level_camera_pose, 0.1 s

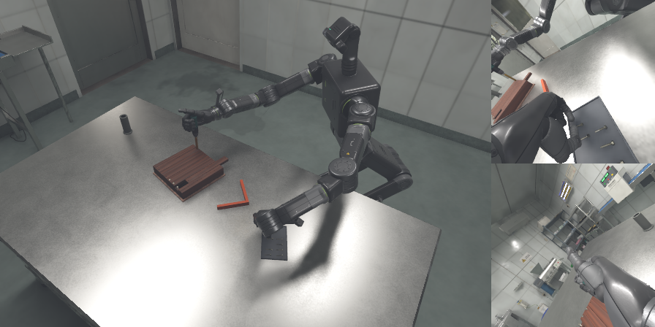R -235 836 1124, -24 2 -97, -97 -3 23, 0, tips 66 95 80, 22 47 73, 5 45 73, -12 43 72, -29 48 74. L 90 1042 745, 0 100 0, 4 0 -100, 0, tips 18 -35 107, 18 -58 108, 7 -43 74, -10 -40 66, -21 -39 59. Base. Camera 1059, 0 68 73, 100 -1 0
R441709531476502403403497523000t500500500i500500500m500500500r500500500l500500500 L522761436500600500504500400000t500500500i500500500m500500500r500500500l500500500 B500500500

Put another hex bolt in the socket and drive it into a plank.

R441711531476501403403499524000t498501500i500501498m500500496r500501497l500500499 L522763436500600500504500400001t500499500r500500499l499499500
